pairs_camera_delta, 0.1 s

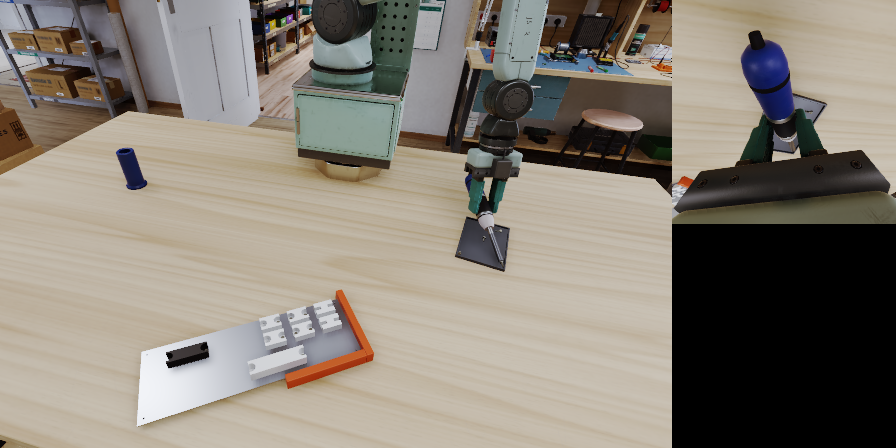R 322 -39 771, -2 90 44, 100 -2 8, 32. Camera 1247, 3 -79 -61

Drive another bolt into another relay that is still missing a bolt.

position x=+13 y=+2 z=-2 rotation rx=+0.3 ry=+4.9 rz=+3.6 grip=-32
